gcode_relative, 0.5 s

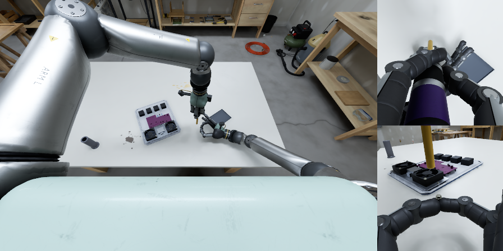R 500 -75 70, 34 94 -3, 94 -34 -1, 0, tips 0 -8 128, 23 85 143, 0 5 131, -23 79 145. L 513 -55 217, 5 -5 -100, 94 -32 7, 24, tips 0 9 144, 23 -2 147, 0 -33 146, -23 10 140. Base. Head 0 60. Camera 122 -2 747, 50 0 -87, 0 -100 0

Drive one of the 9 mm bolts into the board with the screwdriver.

T1 G91 G1 X0.0 Y0.0 Z0.0 A0.0 B0.0 C0.0 S0.6
T2 G91 G1 X-1.4 Y-21.6 Z4.0 A-0.3 B0.1 C-1.7 S9.2
